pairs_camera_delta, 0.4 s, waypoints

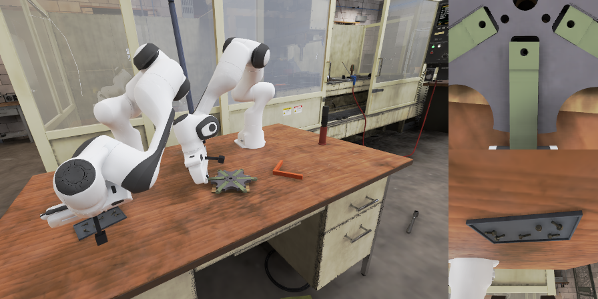R -385 185 641, -34 48 81, -83 25 -50, 24. L -80 124 928, 31 87 39, -1 41 -91, 17. Camera 473, -6 -93 -35

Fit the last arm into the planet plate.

R: position x=+0 y=+0 z=+0 | L: position x=+1 y=+1 z=-1 rotation rx=-0.8 ry=-0.1 rz=+0.2 grip=-17
